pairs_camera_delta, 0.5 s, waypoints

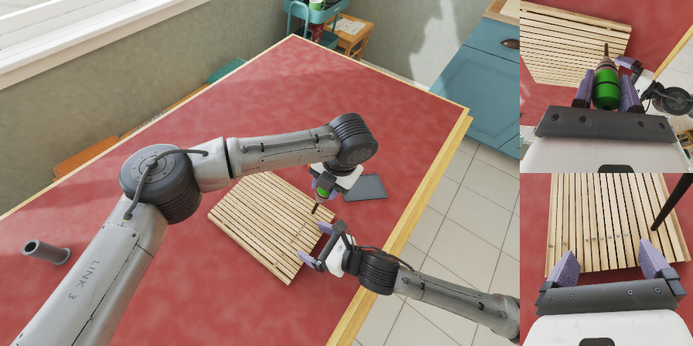R 149 191 627, -66 -17 73, 63 -66 42, 94. L 163 34 552, 0 54 84, 78 53 -34, 37. Base. Head 0 58. Camera 680, 0 -54 -84

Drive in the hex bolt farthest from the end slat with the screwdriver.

R: position x=+0 y=+1 z=+1 rotation rx=-0.1 ry=+0.1 rz=+0.0 | L: position x=+0 y=+2 z=+4 grip=-10 | base forward=+0 left=+0 turn_left=+0.0 | head pan=-0.1 tilt=+0.0
